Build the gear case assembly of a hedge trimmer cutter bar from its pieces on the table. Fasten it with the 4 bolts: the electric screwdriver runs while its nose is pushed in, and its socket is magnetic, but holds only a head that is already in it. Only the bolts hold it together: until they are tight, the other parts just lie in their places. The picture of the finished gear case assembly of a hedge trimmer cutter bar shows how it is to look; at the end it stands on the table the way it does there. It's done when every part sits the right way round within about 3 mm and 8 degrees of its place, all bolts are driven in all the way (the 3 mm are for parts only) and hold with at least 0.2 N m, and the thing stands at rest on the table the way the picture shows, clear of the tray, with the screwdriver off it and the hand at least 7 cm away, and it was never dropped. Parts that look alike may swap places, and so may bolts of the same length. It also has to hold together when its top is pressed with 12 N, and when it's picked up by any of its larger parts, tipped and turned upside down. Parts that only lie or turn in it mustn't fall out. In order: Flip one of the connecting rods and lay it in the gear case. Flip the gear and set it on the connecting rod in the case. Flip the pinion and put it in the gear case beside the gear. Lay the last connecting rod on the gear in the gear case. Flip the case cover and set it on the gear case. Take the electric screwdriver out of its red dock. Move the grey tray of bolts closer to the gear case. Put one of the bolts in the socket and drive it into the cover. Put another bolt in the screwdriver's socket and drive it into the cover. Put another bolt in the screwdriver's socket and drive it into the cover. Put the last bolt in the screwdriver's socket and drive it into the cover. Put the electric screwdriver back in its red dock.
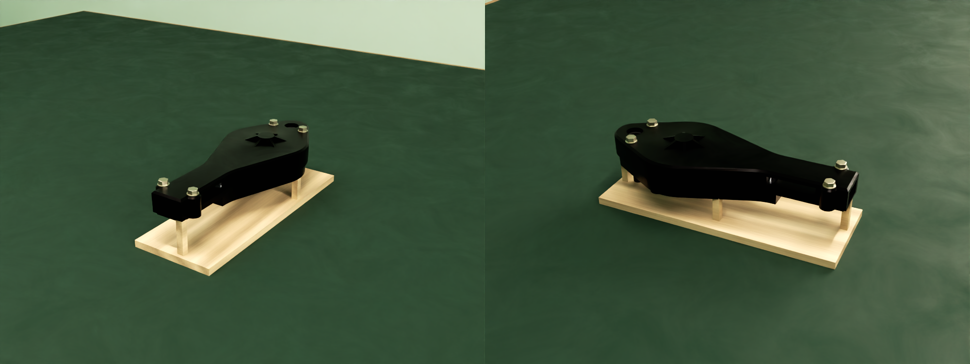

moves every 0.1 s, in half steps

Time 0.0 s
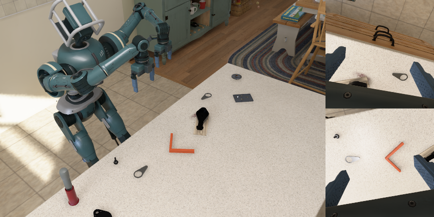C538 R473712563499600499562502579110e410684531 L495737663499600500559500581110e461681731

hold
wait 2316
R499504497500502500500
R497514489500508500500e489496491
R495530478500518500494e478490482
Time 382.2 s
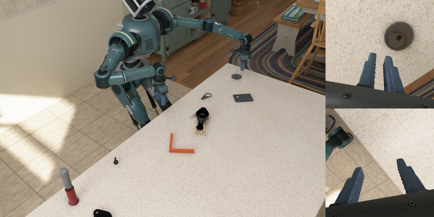C538 R489774612500600502544501410057e418716589 L626780709499600499511501599014e572722762

hold
hold
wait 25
L499500502500500500508
L497504508500502500500
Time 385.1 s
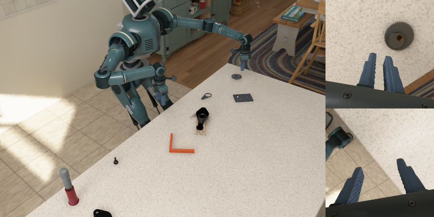C538 R489774612500600502544501410057e418716589 L626780709500600499511501599015e572722762

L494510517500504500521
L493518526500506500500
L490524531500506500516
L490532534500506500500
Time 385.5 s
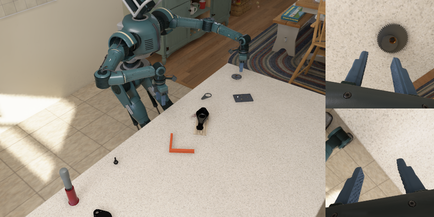C538 R489774612500600502544501410057e418716589 L625784714500600499514501599044e572724767

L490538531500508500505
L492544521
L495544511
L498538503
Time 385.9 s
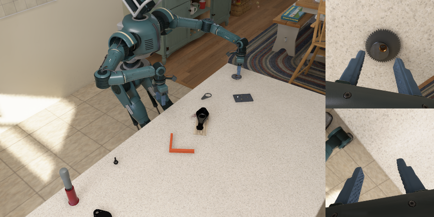C538 R489774612500600502544501410057e418716589 L623791718500600499518501598049e570727772

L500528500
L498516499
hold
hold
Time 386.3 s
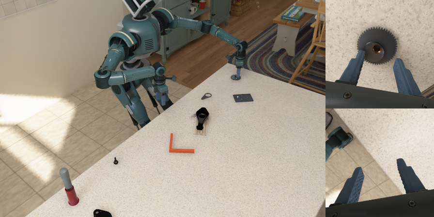C538 R489774612500600502544501410057e418716589 L623796719500600499518501598049e570729771

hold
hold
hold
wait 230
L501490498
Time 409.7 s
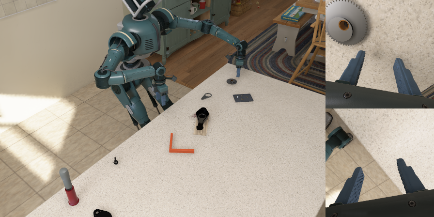C538 R489774612500600502544501410057e418716589 L623796719500600499518501598049e570729771

L499476497
L489464484
L475458465
L460470444
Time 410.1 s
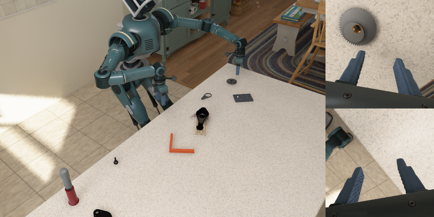C538 R489774612500600502544501410057e418716589 L619788714500600499518501598049e571726771

L453488432501498503500
L458516443501498503500
L474534462
L487542483
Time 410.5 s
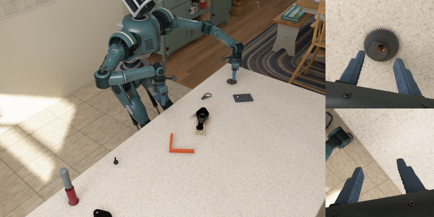C538 R489774612500600502544501410057e418716589 L612791704499600500517500599049e571728766

L497534493
L500522500
hold
hold
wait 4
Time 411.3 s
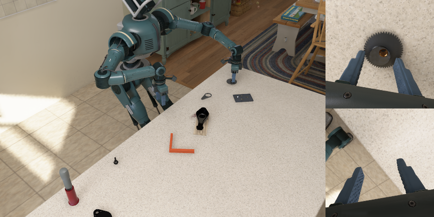C538 R489774612500600502544501410057e418716589 L612796703499600500517501599049e570730765

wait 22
L500504500
L500512500
L500518500499500497500
L498518499
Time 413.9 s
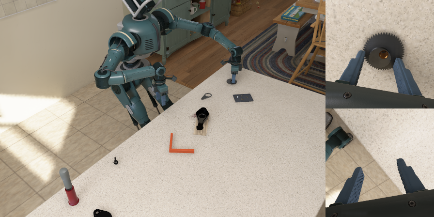C538 R489774612500600502544501410057e418716589 L612798703499600499517501599049e570731765

L497514501
hold
hold
L500500500500498500460
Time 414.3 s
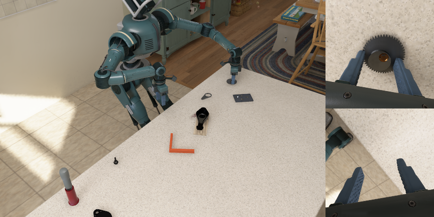C538 R489774612500600502544501410057e418716589 L612800703500600499517501599049e570732765

L500500500500498500460
L500500500500500500460
L500500500500500500462
hold
hold
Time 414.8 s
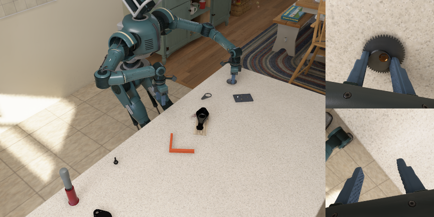C538 R489774612500600502544501410057e418716589 L612800703500600499516501599036e570732765

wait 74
L500498500
R503500502502498497500 L500488500
R510498506506494494500 L500472500
R516494512510490488500 L495452497498498503500
R524492518515486484503 L486440491495494508500
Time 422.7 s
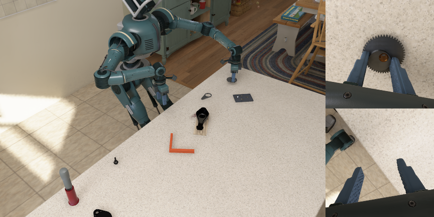C538 R491774613505600506548503412057e417716589 L611795703499600499516501599036e570730766

R528492523517484480500 L474444481489488514500
R530492524518484478495 L462458474483482520500
R533492523518484478500 L455472470480478525500
R533490523520482480500 L455476470480476525500
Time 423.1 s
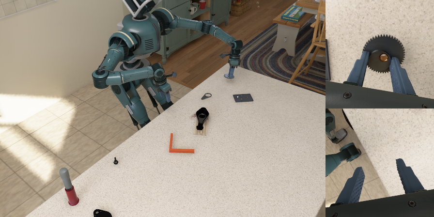C538 R498772618518597519558506419055e415716590 L604786698487598487503513599036e571728768

R533490523520482480500 L454480468480478525500
R531490522518484478500 L455480467478478524500
R531490522518484478500 L455480467480478525500
R530490524517484477500 L456478468480478525500
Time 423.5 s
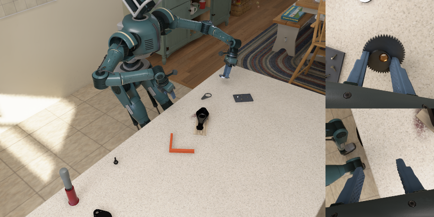C538 R505770623528589535569507428055e415717590 L595782692474591469483527595036e569731772

R530490524518484476503 L454478468481480526500
R530488524518484476500 L454478468480480528500
R531488522518484476494 L454478468482480529500
R533488523518484476500 L454478468482482529500
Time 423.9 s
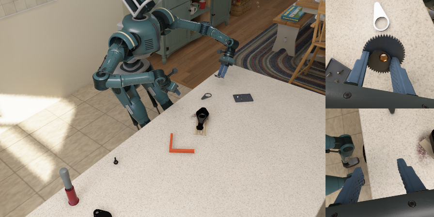C538 R512768628538578549578502437054e415719590 L585778685463580453463534587036e568734776

R533488523516486475500 L452476467484484530500
R531488522516488475500 L452474467483484532500
R529488521516488475500 L454474468484484533500
R528488523515488472500 L454474471484484533500
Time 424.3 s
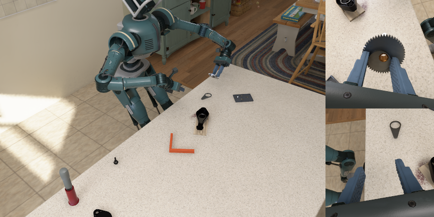C538 R518765633545564562583495445052e418723590 L575773678453564439446533577036e566739778

R528486523515488472500 L454476471484486533500
R528486523514490474503 L456476472484486533500
R529486521514490474500 L456476472486488534500
R528486523514490471494e517524503 L458476473486490534500
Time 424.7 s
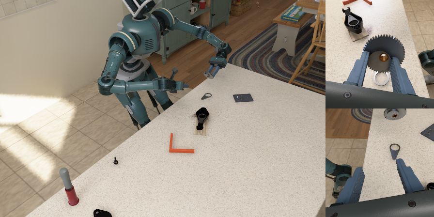C538 R525762638551548572585483451055e420728590 L566768673447545428431526568036e563744779

R528486520514492471500 L456476472485490535500
R528486520514494471500 L456474472485490535500
R528486520515494469500 L456474472487490536500
R528486520514494471500 L462474471488490535500
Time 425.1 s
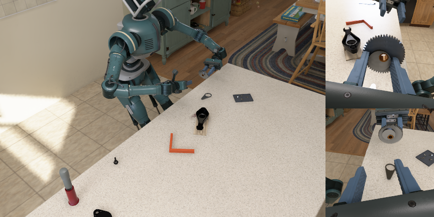C538 R530759641555531578583472453049e424734592 L558764668444526422422516561036e559750779

R528486523514492471500 L462474471488492535500
R530486524512492470500 L463474472486492534500
R533486530514494471503 L471480479487494528500
R535486534513494472500 L480486487493494519500
